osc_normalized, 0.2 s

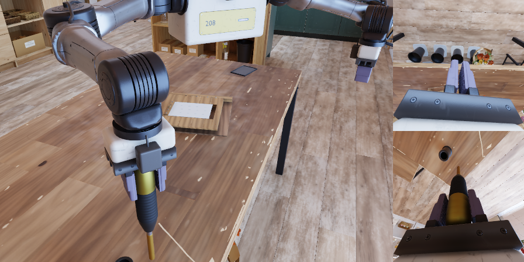R 635 -453 318, -1 0 -100, -6 100 0, 36. L 390 317 290, 1 0 -100, 56 -83 0, 7. Base. Camera 1029 -537 650, -78 35 -51, 41 91 0

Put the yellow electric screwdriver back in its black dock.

[-0.055, -0.023, -0.004, 0.000, 0.000, -0.014, 0.99, 0.000, 0.000, 0.000, 0.000, 0.000, 0.000, 0.82, 0.000, 0.000, 0.000]
